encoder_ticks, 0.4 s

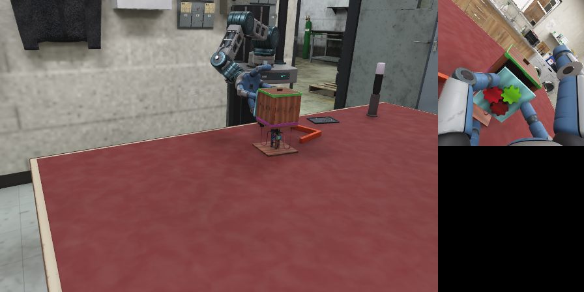R joints 15 31 67 80 -62 -23 42, 813 -259 923, 98 16 -15, 16 -99 0, 55, tips 0 -37 157, 97 0 156, 0 37 157, -98 0 156. Torso joints 572. Base. Camera 1893 -677 1169, -91 22 -36, 23 97 2
2219,2402,2813,2956,1342,1790,2521,55,0,-37,157,97,0,156,0,37,157,-98,0,156,572,0,0,2048

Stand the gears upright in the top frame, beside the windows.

2216,2387,2833,2919,1356,1772,2541,41,0,-18,150,98,0,155,0,7,144,-97,0,156,572,0,0,2048
